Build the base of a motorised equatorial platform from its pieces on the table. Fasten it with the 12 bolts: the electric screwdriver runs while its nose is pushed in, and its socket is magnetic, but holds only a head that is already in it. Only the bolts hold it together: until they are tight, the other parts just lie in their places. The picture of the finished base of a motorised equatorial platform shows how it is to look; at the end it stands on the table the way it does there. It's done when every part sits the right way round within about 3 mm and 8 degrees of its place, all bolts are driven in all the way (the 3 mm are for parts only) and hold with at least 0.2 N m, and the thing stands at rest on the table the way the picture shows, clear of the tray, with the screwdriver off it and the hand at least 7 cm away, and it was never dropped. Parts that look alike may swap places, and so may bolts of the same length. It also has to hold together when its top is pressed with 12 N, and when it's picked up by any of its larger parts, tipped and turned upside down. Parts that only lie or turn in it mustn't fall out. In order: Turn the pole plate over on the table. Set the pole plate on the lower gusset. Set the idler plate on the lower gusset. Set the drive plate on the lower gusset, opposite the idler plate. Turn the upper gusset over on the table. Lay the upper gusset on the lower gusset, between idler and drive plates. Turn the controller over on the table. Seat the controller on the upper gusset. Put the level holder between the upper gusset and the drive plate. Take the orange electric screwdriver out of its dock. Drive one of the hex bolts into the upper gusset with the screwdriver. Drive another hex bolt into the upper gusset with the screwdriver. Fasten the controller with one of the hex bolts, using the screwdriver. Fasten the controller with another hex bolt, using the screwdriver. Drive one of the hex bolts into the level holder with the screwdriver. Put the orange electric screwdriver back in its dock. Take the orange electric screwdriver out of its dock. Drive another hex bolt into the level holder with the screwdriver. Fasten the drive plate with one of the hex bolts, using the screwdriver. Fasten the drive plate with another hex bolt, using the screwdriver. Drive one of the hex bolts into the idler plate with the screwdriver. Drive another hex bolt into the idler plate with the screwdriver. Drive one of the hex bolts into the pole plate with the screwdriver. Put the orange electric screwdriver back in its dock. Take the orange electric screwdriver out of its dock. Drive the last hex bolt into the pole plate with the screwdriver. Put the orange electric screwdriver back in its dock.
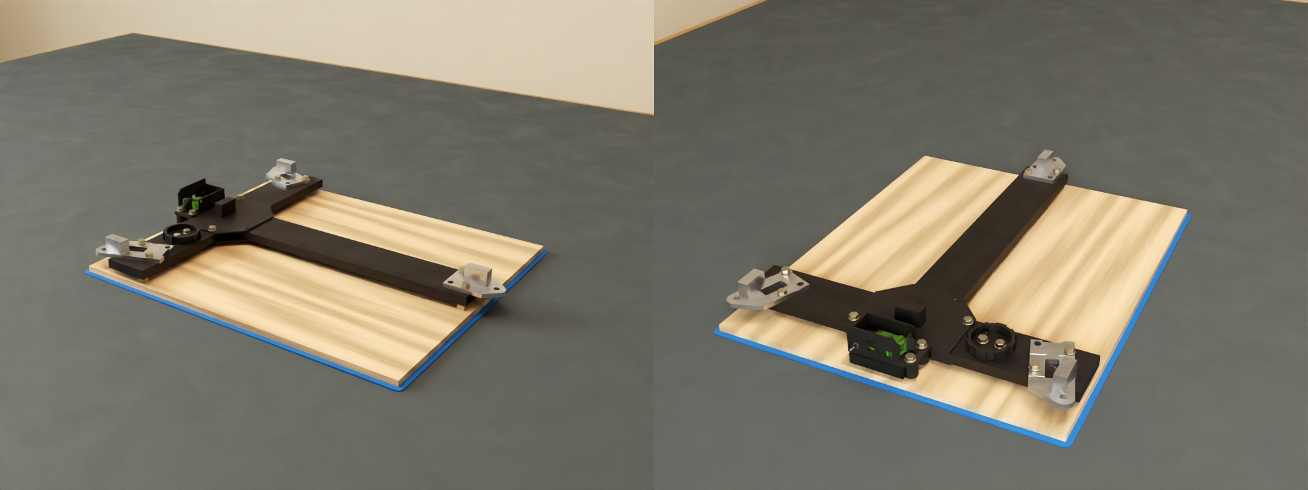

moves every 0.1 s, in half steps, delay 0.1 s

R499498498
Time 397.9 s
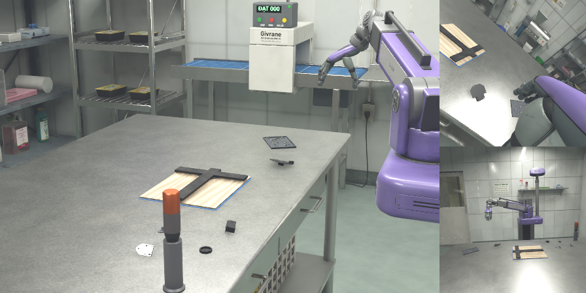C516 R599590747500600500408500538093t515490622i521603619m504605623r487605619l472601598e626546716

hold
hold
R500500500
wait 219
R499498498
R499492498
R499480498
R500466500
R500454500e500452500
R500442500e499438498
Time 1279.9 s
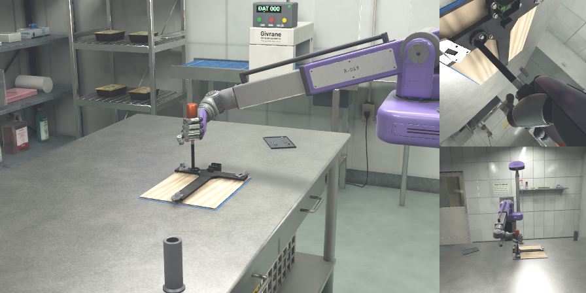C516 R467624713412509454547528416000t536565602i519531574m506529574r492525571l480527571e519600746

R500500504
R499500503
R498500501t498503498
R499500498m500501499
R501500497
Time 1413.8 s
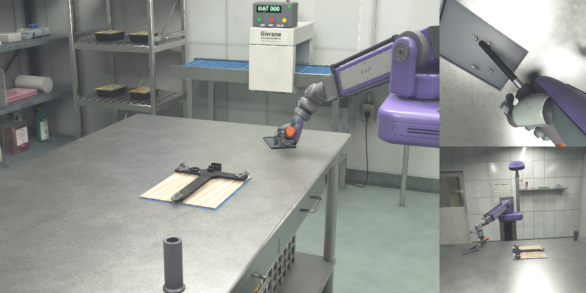C516 R549649784405531495531595492000t536565601i519531573m506529574r492526570l480527570e599598764

hold
hold
Rm500500499
hold
hold
Rr500503483
hold
Rt498504497l503500480
hold
hold
hold
hold
hold
Rt499503499
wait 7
Rt498504498
Ri500499497r499503483
hold
hold
hold
hold
hold
R502498499500498500500
R507498501502494499500
R511498504504492498500r500503483
R508498507502494499500t498503498i501499497
R502498510
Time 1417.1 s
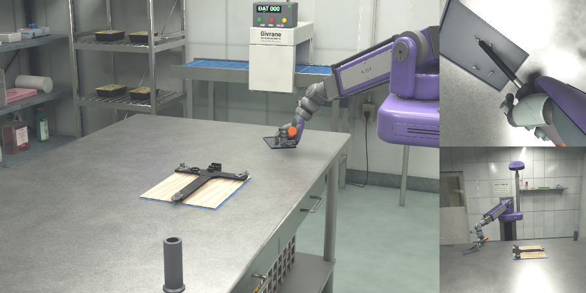C516 R550649784405530492531595495000t536565602i519532573m506529574r492526570l480527570e600598765

R501498515
R501498520
R500498524
R499498525
R499498525
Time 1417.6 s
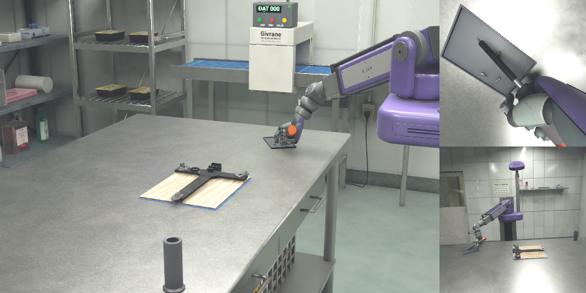C516 R550649789405530491531595495000t536565601i519532574m506529574r492526570l480527570e600598769

R500496524
R500496524m500501500
R500496524
R499498521i501498497
R499498516
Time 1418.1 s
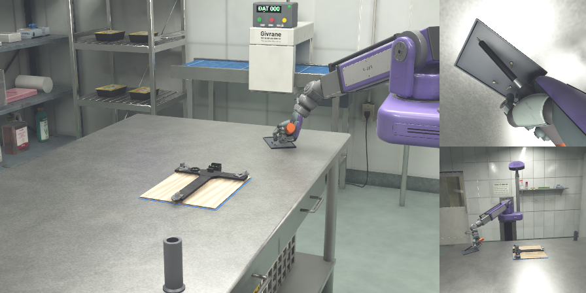C516 R550649796405530491531595495000t536565601i519532574m506529574r492526570l480527570e599598776

Rm500500499
R503500501t497503499
R501502497
R500502500i501499496m500499499
R500502500
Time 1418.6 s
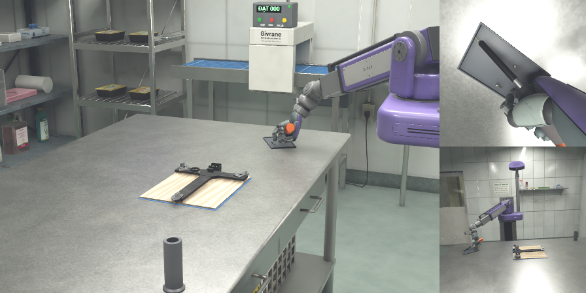C516 R550650797405530491531595495000t536565602i519531574m506529574r492526570l480527570e599599778

R501500502
Rt498504498
R500498504498500501500
R500496504499504507500
R498492505499506516500
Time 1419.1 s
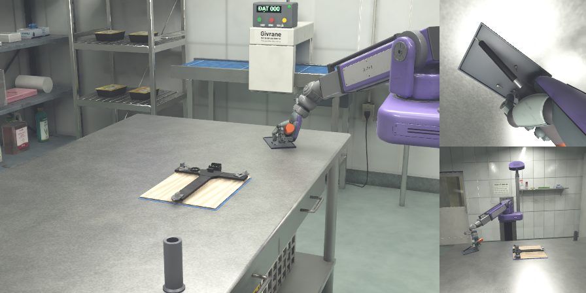C516 R549650798405529492530595495000t536565602i519531574m506529574r492526570l479527570e599599778

R499492507499508521500
R499492507497508521500
R499490507497508521500
R499490507499508521500
R499492507498508523500t499504498
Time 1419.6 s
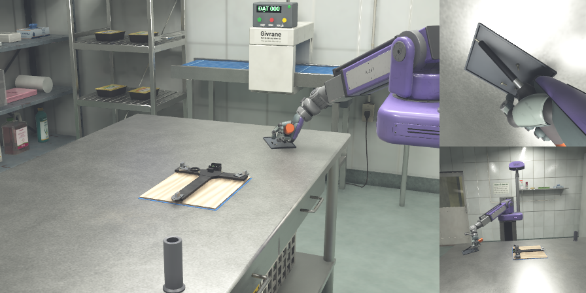C516 R549647799401512500512599492000t536565602i519531574m506529574r492526570l479527570e603603776

R501492506498508523500m500501498
R501490506497508521500
R502490508497508521500t498504497
R503490507497508521500
R503492507498506519500
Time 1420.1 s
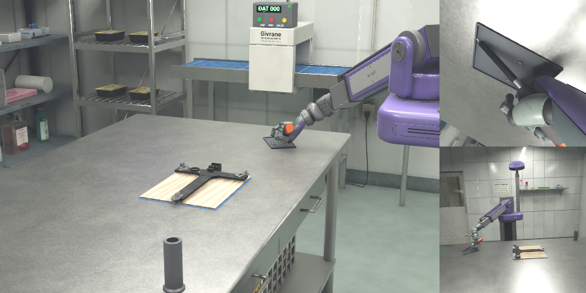C516 R549644801401492509491599491000t536565602i519531574m506529574r492526570l479527570e608608774

R503492505499504512500
R501492502m500500499
R500492500l503500480
R499494498
R500494496
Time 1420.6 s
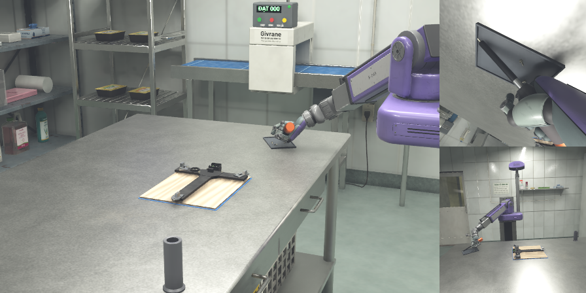C516 R549642801402485512484598491000t536566601i519531574m506529574r492526570l480527570e610611773

R501496493m500499499
R501498488i501500496
R501498488
hold
hold
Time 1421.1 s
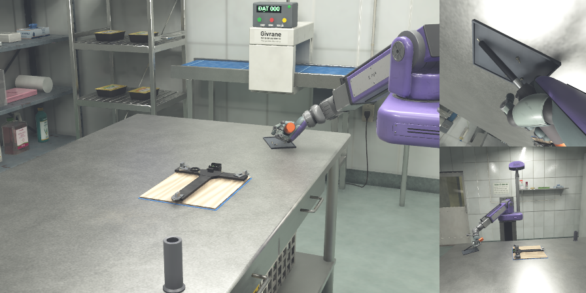C516 R549642799402485512484598491000t536566601i519532573m506528574r492526570l479527570e610610771

hold
hold
Ri501499496
Rm500500499
hold
hold
hold
Ri501498497m500501499
hold
hold
Rl504500479
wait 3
Rm500500499l503500480
hold
Ri500499496
hold
Rm500499499
Rt498503499
hold
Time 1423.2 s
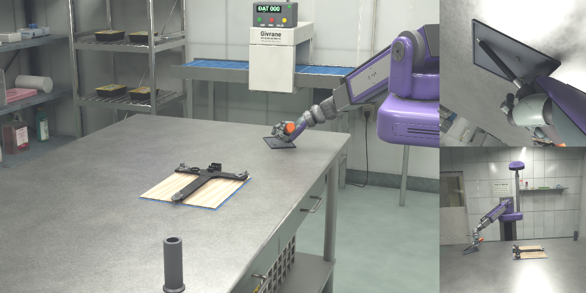C516 R549642799402485512484598491000t536566601i519531574m506529574r492526570l480527570e610610771

Ri501499496
hold
hold
Rl503500481
hold
Rm500500498r499503482
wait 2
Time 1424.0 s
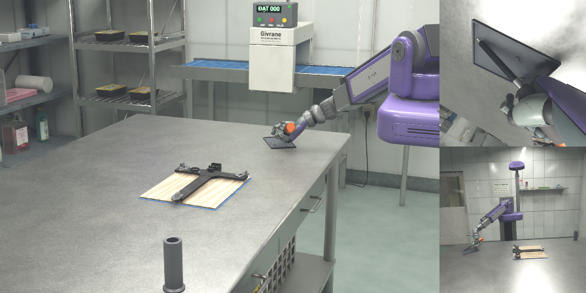C516 R549642799402485512484598491000t536565602i519531573m506529574r491525570l480527570e610610771

hold
Rm500501499
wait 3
Rr500503483
hold
Rm500500499
hold
hold
Rl504501482
Ri502499496
hold
hold
Rm500499499
Rl503500482
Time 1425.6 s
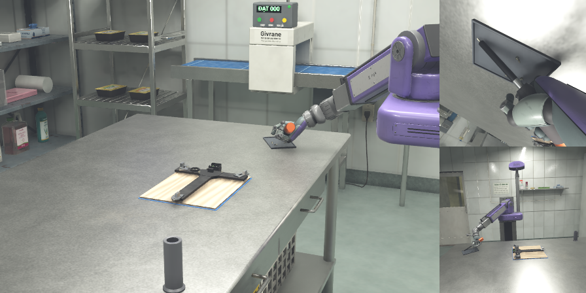C516 R549642799402485512484598491000t536565602i520531574m506529574r492526570l480527570e610610771

hold
Ri501498496
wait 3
Ri500499496m500500499
hold
hold
Rm500501499r499503483
hold
hold
Rl503501483
hold
hold
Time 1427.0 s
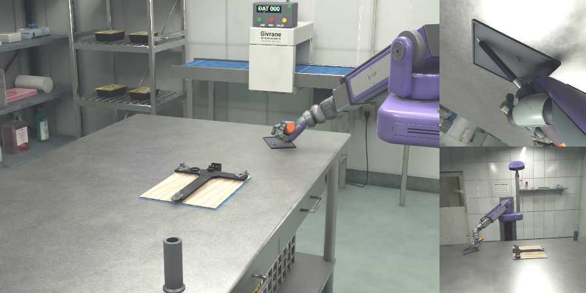C516 R549642799402485512484598491000t536565602i519531574m505529574r491526570l480527570e610610771

Ri501499496
Rr500503483
hold
Rl503500483
Rm500500498
Rt498504498
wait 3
Rm500499499
hold
R497492495
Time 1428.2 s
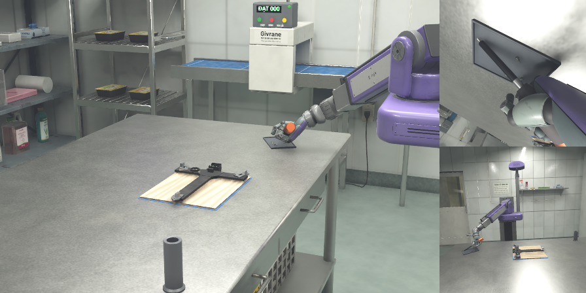C516 R549642799402485512484598491000t536565602i519531574m506529574r492526570l480527570e610610771

R493480490
R484470476495498498500
R470466456488496494500
R456466441484494490500t498503498
R446466428481492489500
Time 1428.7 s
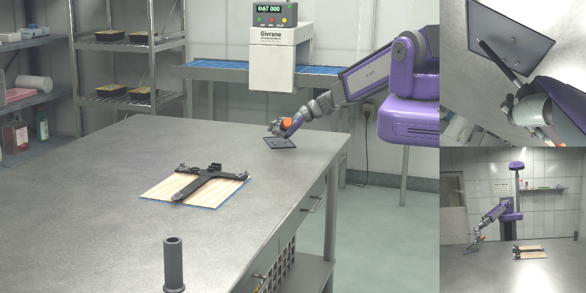C516 R544636792401488511486598485000t536565602i519531574m506528574r492526570l480527570e607605768

R442466425480492490500m500500498
R442470425478492491500
R443474427480492490500
R445478426479492488500m500501499
R447478426479492488500
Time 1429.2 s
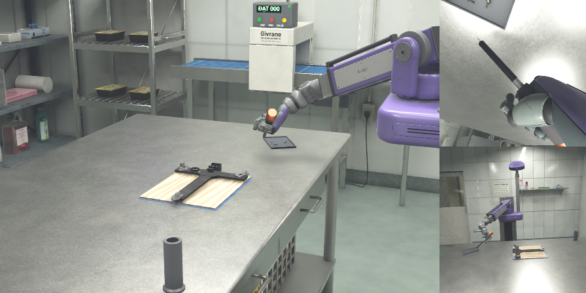C516 R529629773400499506497594467000t536565601i519531574m506529574r492526570l480527570e594594757

R451478424480492490500
R454476422478492491500
R460478420478492491500
R463480418480492490500
R465480417480492490500
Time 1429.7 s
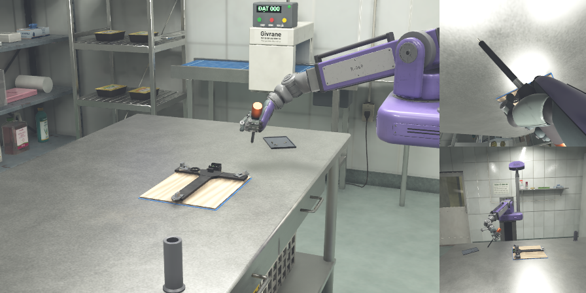C516 R516624751400509499508586449000t536566601i519531574m505529574r492526570l480527570e581587746

R467478416477490489500m500500499
R472480418478490491500
R474480417480492490500i502499496
R474482417480492490500
R476484416478492491500
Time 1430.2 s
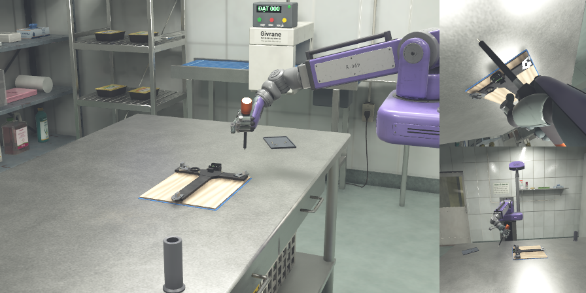C516 R508620728402517490519573435000t536565601i519531574m505529574r492526570l480527570e571582735

R476486416478492491500i501499496
R477490418478492491500
R477494420478490491500m500499499
R479502424480492490500
R482512433482492491500t498502499
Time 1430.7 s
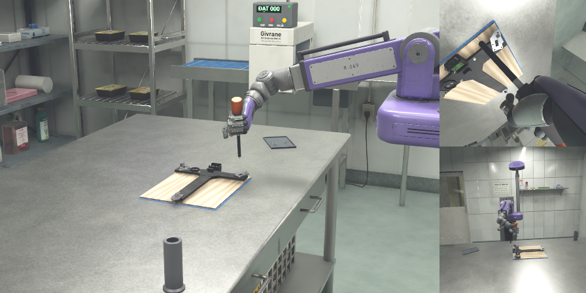C516 R501618706405523480530557424000t536565601i519531574m506529574r492526570l480527570e562581724

R488518451486494493500
R495526476
R501522493
R503510501t498503499i500499495m500500498
R503502501
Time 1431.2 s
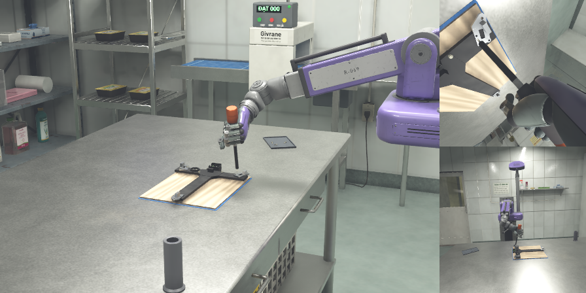C516 R499624697406525476534550420000t536565602i519531574m506528574r492526570l480527570e557586718

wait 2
Rr499503484
Rm500501499
Rl504501483
hold
Ri501499496
hold
Rr500503484l503500483
